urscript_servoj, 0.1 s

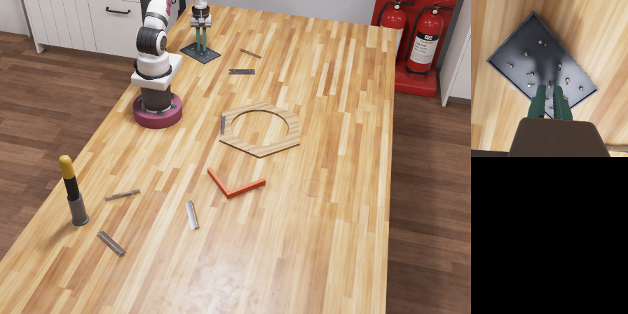R joints -86 46 95 -13 47 -29, 29 430 35, 1 -2 -100, 97 24 0, 10. Camera 603 -1361 1107, -17 73 -66, 97 25 2
servoj([-1.5075, 0.8006, 1.6623, -0.2204, 0.8174, -0.5092])
rq_move(223)

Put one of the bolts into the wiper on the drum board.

servoj([-1.5015, 0.8131, 1.6963, -0.2064, 0.7624, -0.5070])
